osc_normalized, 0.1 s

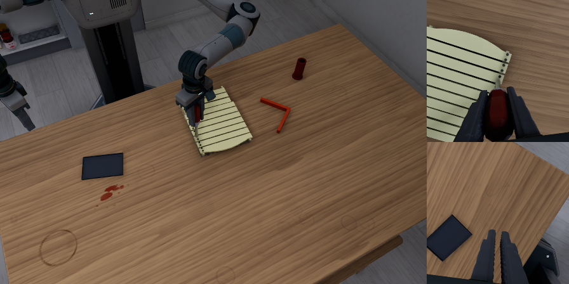R 484 -399 217, 0 0 -100, -94 -35 0, 10. L 649 120 142, 2 1 -100, 35 -94 0, 32. Base. Camera 1363 -198 1133, -50 27 -82, 46 89 2

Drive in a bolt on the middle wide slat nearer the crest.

[0.000, 0.000, 0.000, 0.000, 0.000, 0.000, 0.85, -0.002, -0.004, -0.003, 0.000, 0.000, 0.000, 1.00, 0.000, 0.000, 0.000]
